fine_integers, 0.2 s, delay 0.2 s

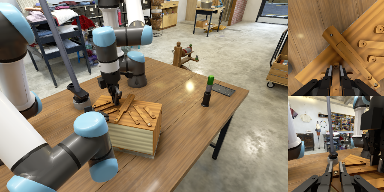R 334 -101 194, -93 38 -3, 38 93 0, 14. L 346 20 199, 1 2 -100, 97 -24 0, 15. Camera 854 -306 619, -58 58 -57, 72 70 -3
33367,-10147,19370,-3047,-15755,-3044,1399,34643,2001,19897,-24659,-19271,-261,1527

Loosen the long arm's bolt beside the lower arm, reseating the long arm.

33369,-10146,19372,-3047,-15755,-3043,1400,34789,1994,19894,-24779,-19111,-246,27
